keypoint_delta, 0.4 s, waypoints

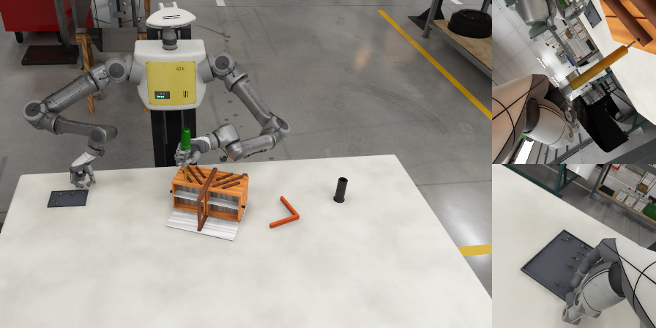R -606 1306 1534, 14 97 -18, -96 9 -26, 2, tips 18 38 122, 19 64 124, 7 47 80, -11 44 71. L -188 1052 1365, -31 7 -95, 95 -5 -31, 0, tips 23 -65 115, 22 -42 71, 6 -40 72, -10 -37 66. Base. Camera 1333, 3 60 80, 100 -5 0

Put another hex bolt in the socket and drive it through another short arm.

R498500500504500500504501500i500500500m500501500r500500500 L500490501501501500501501500t502493495i501493488m500490492r498491492 B500500500
